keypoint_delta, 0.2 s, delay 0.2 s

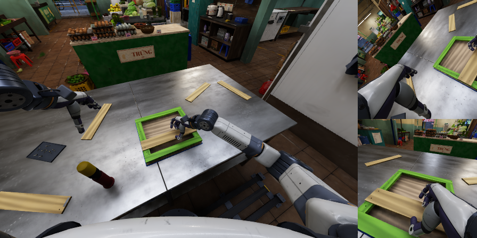R -29 526 375, -49 85 -22, -41 0 91, 35, tips 15 12 111, 15 81 112, 6 44 74, -10 40 66, -21 39 60. L -330 323 300, 0 100 0, 0 0 -100, 96, tips 15 12 123, 21 -106 124, 4 -106 125, -13 -107 122, -28 -104 102. Base. Head 0 48. Camera 589, 0 74 67, 100 0 0

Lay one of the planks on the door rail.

R500507500t500500500i500500500m500500500r500500500l500500500 Li500500500m500500500 B500500500
